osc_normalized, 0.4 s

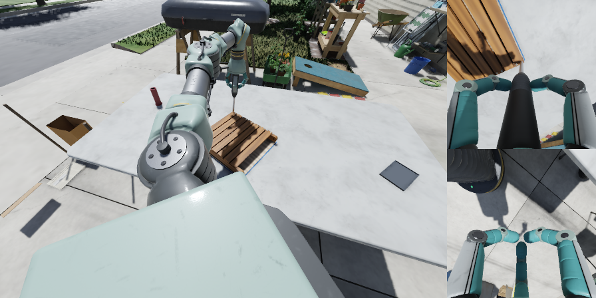R 441 -327 1032, 0 0 -100, 81 -58 0, 10, tips 0 -13 133, 11 6 133, -11 6 133. L 406 728 958, -1 -1 -100, -49 87 0, 30, tips 0 23 132, 22 -13 133, -18 -10 132. Base. Head 67 50. Camera 54 69 1363, 25 59 -77, 92 -40 0

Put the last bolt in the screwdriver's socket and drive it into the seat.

[0.000, -0.008, -0.003, 0.000, 0.000, 0.000, 0.86, 0.000, 0.000, 0.000, 0.000, 0.000, 0.000, 0.000, 0.000, 0.000, -0.004, -0.009, -0.040, 0.004, -0.001, 0.000, 0.81, 0.000, -0.003, -0.001, -0.007, 0.003, -0.002, 0.007, 0.007, -0.004, 0.000, 0.000, 0.000, 0.000, 0.000]
